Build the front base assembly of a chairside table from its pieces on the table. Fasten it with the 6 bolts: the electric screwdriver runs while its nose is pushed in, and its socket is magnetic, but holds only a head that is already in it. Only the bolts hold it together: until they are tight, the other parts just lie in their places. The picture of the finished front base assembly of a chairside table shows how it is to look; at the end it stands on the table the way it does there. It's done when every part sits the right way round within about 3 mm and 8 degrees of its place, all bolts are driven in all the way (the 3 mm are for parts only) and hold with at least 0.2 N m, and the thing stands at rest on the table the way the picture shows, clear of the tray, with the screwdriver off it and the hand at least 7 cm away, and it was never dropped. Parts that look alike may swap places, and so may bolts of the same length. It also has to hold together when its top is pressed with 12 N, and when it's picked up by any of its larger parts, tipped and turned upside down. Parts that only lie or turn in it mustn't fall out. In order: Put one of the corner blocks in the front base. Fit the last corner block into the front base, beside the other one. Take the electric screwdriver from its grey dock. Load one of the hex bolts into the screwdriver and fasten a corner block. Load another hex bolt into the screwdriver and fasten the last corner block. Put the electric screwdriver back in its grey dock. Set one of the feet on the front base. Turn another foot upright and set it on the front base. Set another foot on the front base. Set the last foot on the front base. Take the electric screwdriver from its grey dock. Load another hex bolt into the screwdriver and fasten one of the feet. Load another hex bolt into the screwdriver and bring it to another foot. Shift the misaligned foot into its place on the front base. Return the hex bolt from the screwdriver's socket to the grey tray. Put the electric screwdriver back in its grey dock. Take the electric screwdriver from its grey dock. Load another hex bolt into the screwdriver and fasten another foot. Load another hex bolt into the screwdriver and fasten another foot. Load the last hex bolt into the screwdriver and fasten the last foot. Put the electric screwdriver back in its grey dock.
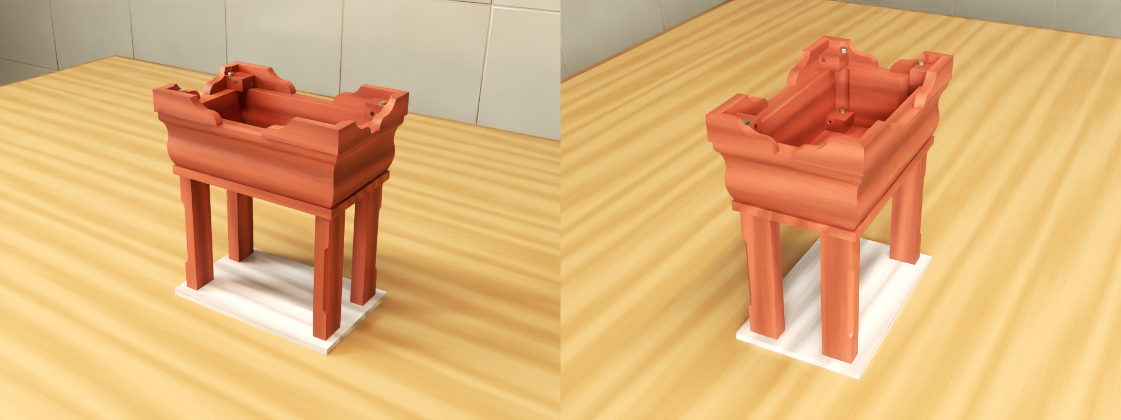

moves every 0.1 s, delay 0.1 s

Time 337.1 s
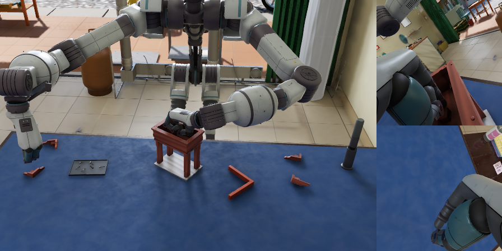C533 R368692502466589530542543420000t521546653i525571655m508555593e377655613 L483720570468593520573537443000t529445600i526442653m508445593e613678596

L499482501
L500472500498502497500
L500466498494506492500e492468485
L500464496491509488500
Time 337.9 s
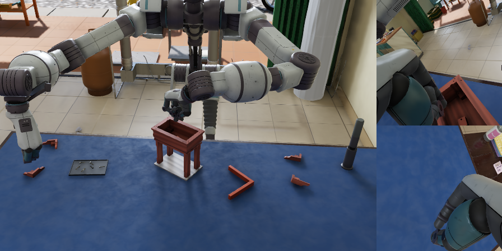C533 R368692503466589531542543420000t521546653i525571655m508555593e377655613 L486697567492599507568511428000t529445600i526442653m508445593e605657587

L503490497
hold
hold
hold
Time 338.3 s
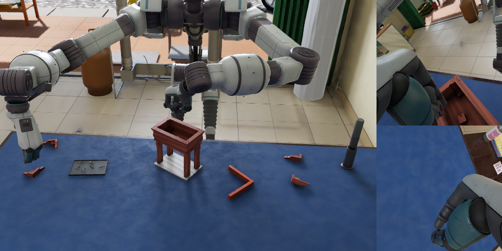C533 R368692502466589530542543420000t521546653i525571655m508555593e377655613 L487695566495600505567507426000t529445600i526442653m508445593e604654586

hold
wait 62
Lt500499508i498489503
Lt498507532i497471506
Lt494535551i495447504
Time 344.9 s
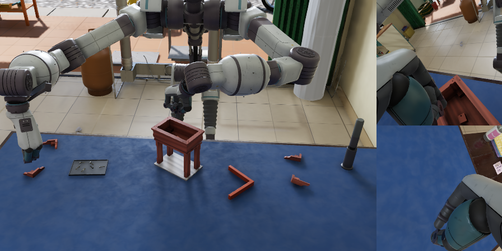C533 R368692502466589530542543420000t521546653i525571655m508555593e377655613 L487695566495600505567507426000t529445604i525437655m508445593e604654586

Lt493564542i497447499
Li499458494
Lt498536502i500477495
hold
